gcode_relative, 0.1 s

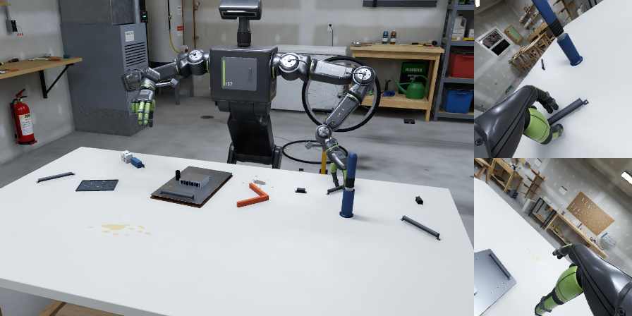R 523 -241 1024, 33 9 -94, 91 24 34, 96, tips 15 -12 123, 23 106 124, 6 106 125, -10 40 66, -21 39 60. L 335 494 779, 11 13 -99, -65 -74 -17, 29, tips 15 -24 124, 23 -69 126, 6 -69 125, -10 -40 66, -21 -39 60. Base. Camera 1894 521 1476, -89 -26 -36, -28 96 0

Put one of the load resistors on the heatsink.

T2 G91 G1 X0.0 Y0.0 Z0.0 A0.0 B0.0 C0.0 S19.3
